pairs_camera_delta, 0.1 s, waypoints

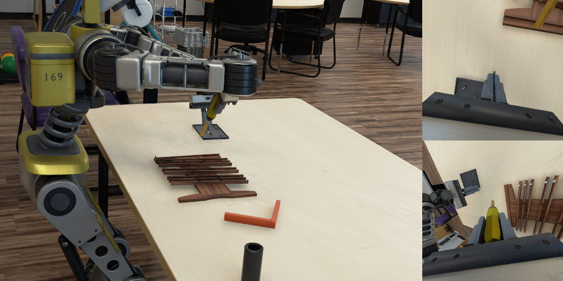R 17 -109 1817, -27 54 79, 25 84 -49, 31. L -13 -39 2062, 5 100 8, -96 7 -25, 2. Base. Camera 1481, 7 -94 -34

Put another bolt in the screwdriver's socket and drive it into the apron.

R: position x=+1 y=+1 z=-1 rotation rx=+2.3 ry=-0.2 rz=+0.9 grip=-10 | L: position x=-10 y=+3 z=-30 rotation rx=-8.1 ry=-2.1 rz=-2.7 grip=-2 | base forward=-1 left=+0 turn_left=+0.0
